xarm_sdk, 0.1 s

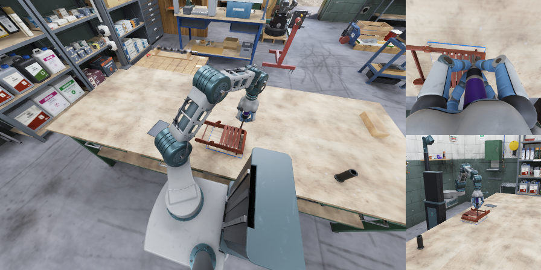R -137 -519 170, -2 -2 -100, -73 68 0, 21, tips 0 -20 155, 19 0 156, 0 20 155, -19 0 154. Base. Head -75 54. Camera -41 93 773, 15 -57 -81, -97 -26 0
arm.set_servo_cartesian([-136.6, -519.3, 169.8, 180.0, -1.5, -132.9])
arm.set_gripper_position(110)
arm.move_thumb(0.0, -19.7, 155.4)
arm.move_index(19.2, 0.0, 155.6)
arm.move_middle(0.0, 20.0, 155.4)
arm.move_ring(-19.2, 0.0, 154.4)
base.move(0.0, 0.0, 0.0)
head.move(-75.0, 54.0)

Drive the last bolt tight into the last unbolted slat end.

arm.set_servo_cartesian([-136.4, -519.2, 166.4, 180.0, -1.4, -132.9])
arm.set_gripper_position(30)
arm.move_thumb(0.0, 2.3, 142.5)
arm.move_index(-18.7, -1.0, 126.6)
arm.move_middle(1.0, -18.0, 128.4)
arm.move_ring(15.7, -1.0, 129.5)
base.move(0.1, 0.0, 0.0)
